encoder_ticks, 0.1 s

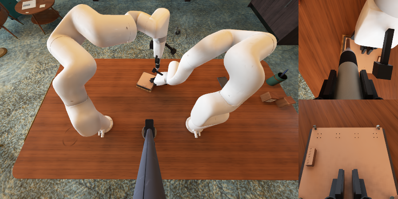R joints 12 12 23 144 129 28 -159, 412 -29 57, 31 70 -64, 92 -40 0, 10. L joints 54 18 -12 94 4 69 115, 465 -58 236, 0 -1 -100, -96 26 0, 31. Camera -100 0 786, 42 0 -91, 0 -100 0
2183,2182,2304,3683,3520,2367,242,10,2665,2248,1907,3114,2098,2835,3362,31

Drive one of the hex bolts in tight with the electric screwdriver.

2185,2191,2303,3680,3526,2366,235,10,2665,2247,1907,3112,2098,2837,3361,0
